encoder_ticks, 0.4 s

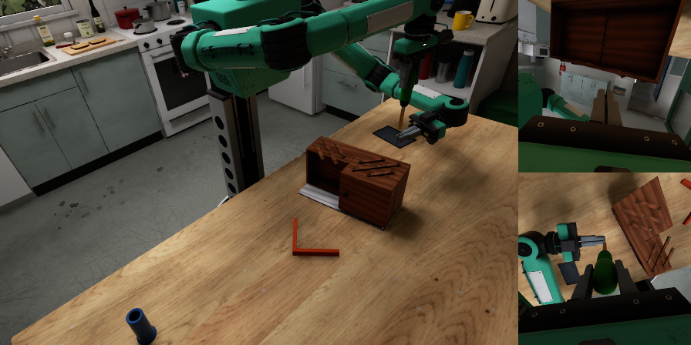R joints 101 -1 -88 73 -80 95 86, 590 126 1139, 1 0 -100, -20 -98 0, 34. L joints 40 30 -37 71 126 -91 93, 596 135 951, -34 -93 -14, 94 -34 0, 2. Torso joints 678. Base. Camera 1002 -740 1544, -63 47 -61, 65 75 -10
3199,2039,1043,2874,1135,3125,3023,34,2502,2388,1628,2861,3477,1014,3105,2,678,0,0,2048

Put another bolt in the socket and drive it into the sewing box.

3181,2040,1030,2874,1121,3108,3020,0,2502,2388,1628,2861,3477,1014,3105,0,679,0,0,2048
